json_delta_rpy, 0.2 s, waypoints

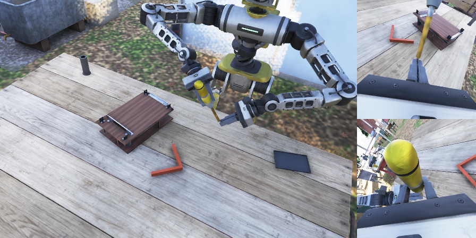R 500 -30 257, 51 71 -49, 51 -71 -49, 33. L 457 39 133, 42 -73 -54, -87 -50 0, 2. Base. Camera 1273 182 921, -66 -28 -70, -44 90 6

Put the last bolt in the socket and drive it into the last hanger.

{"right": {"position": {"x": -0.3, "y": -0.1, "z": 0.9}, "rotation": {"roll": 0.0, "pitch": -0.1, "yaw": 0.0}, "grip": 0.22}, "left": {"position": {"x": 0.1, "y": -0.7, "z": 1.2}, "grip": 0.00}}
